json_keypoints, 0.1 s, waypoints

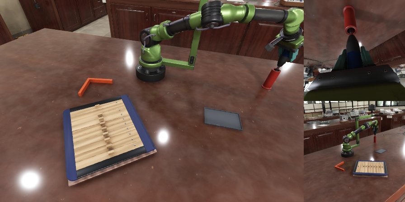R -88 642 177, -38 43 -82, -75 -66 0, 40. Camera 785 231 508, -72 -20 -66, -29 96 2
{"arm": {"points": [-42.0, 590.2, 274.8, -65.4, 661.9, 176.9, -110.5, 622.5, 177.1]}}

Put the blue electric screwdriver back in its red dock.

{"arm": {"points": [-41.5, 589.6, 244.6, -68.8, 658.1, 146.6, -106.5, 625.2, 146.9]}}
